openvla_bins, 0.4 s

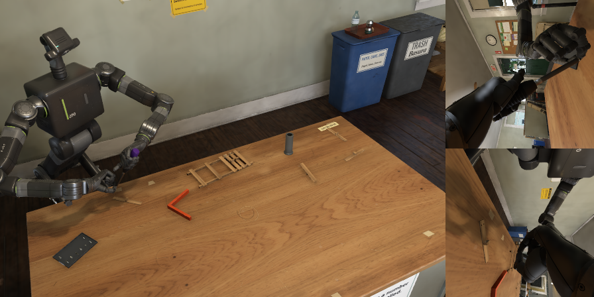R -453 166 1699, 77 37 53, -16 -69 71, 0, tips 18 40 106, 19 52 108, 7 45 63, -10 43 56, -22 42 50. L -362 97 1585, 26 89 -38, 81 2 59, 0, tips 64 -96 79, 21 -33 80, 5 -28 67, -11 -27 63, -29 -45 74. Base. Camera 2001, -5 -80 -59

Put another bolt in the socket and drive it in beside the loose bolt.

128 127 128 149 101 103 0 128 128 128 128 128 128 128 128 128 128 128 128 128 128 128 122 127 124 108 155 151 0 128 128 128 128 128 128 128 128 128 128 128 128 128 128 128 128 128 128
